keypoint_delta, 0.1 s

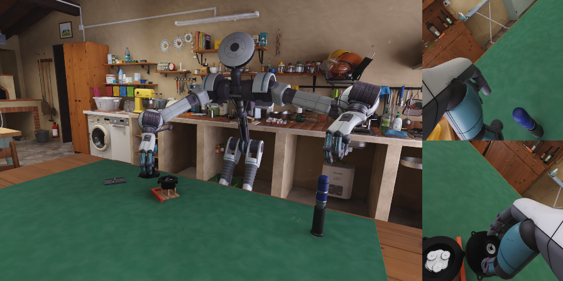R -287 382 1113, -1 100 0, -6 0 -100, 42, tips 22 26 153, 34 89 155, 9 88 155. L 432 229 808, 0 100 0, 75 0 66, 36, tips 22 -19 142, 23 -97 143, 9 -54 93. Base. Camera 531, 1 21 98, 100 -2 0

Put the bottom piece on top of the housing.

R541498521499500485496500515t502519496i499491498m500491497 L500500500497500498504500503t500500500i500500500m500500499 B500500500
